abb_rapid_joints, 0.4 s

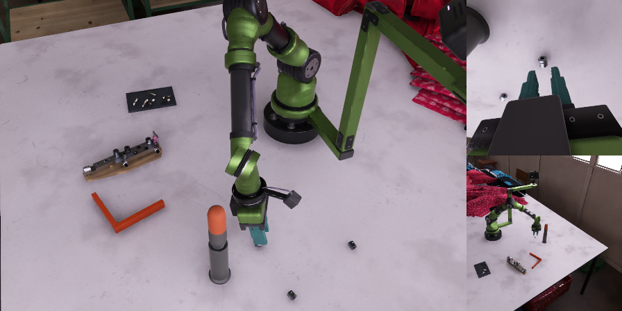R joints -23 40 35 99 -29 58 75, 253 354 48, -17 10 -98, -50 -87 0, 23. Camera 510 875 858, -25 -67 -70, -93 35 -1
MoveAbsJ [-22.8,39.5,35.1,99.2,-29.3,57.7,75.4], vmax, fine, tool0;
g_MoveTo 23.5;

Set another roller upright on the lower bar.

MoveAbsJ [-39.5,35.3,24.4,101.3,-42.6,57.6,93.4], vmax, fine, tool0;
